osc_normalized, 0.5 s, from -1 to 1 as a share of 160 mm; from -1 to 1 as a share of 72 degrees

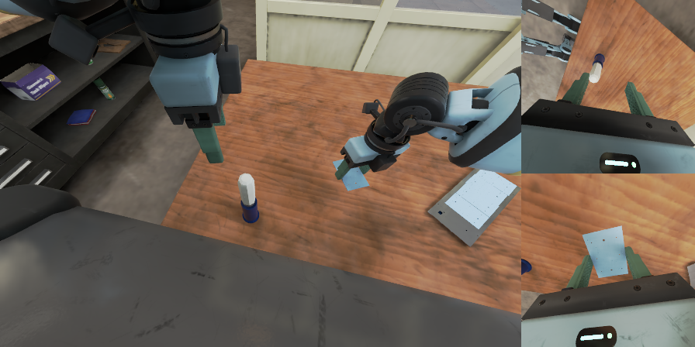R 486 -161 862, 4 2 -100, 45 -89 0, 59. L 366 122 1049, 0 0 -100, 96 29 0, 66. Base. Camera 199 15 1243, 51 12 -85, 22 -97 0

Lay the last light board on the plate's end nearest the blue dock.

[-0.063, -0.737, 0.009, -0.004, 0.012, 0.087, -0.02, -0.126, -0.199, -0.129, -0.004, 0.003, -0.174, -0.19, 0.000, 0.000, 0.000]
